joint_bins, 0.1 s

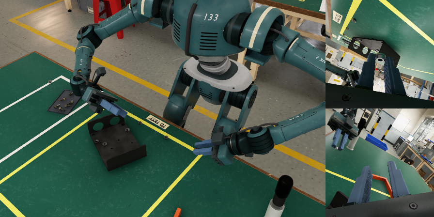R joints 47 47 -62 98 -25 40 -139, 464 -41 205, 9 100 0, 71 -6 71, 27. L joints 54 81 -82 119 -47 34 -64, 364 195 107, 18 -82 -55, 91 35 -22, 15. Torso joints 358. Base. Camera 964 535 867, -59 -47 -65, -62 79 -1

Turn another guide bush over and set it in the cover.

128 128 128 128 128 128 128 63 121 118 135 124 149 123 121 1 128 128 128 128
